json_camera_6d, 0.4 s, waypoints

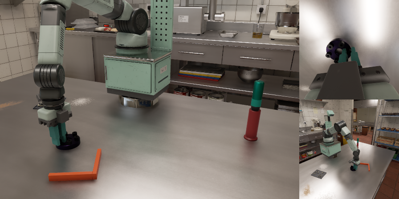R -304 135 886, 0 93 37, -52 31 -79, 15. Camera 480, 0 -93 -36
{"arm": {"position": [-0.304, 0.135, 0.886], "rotation": [0.852, 0.191, -0.488, -0.524, 0.313, -0.792], "gripper": 0.015}}

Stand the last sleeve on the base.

{"arm": {"position": [-0.304, 0.136, 0.886], "rotation": [0.852, 0.190, -0.488, -0.524, 0.313, -0.792], "gripper": 0.030}}
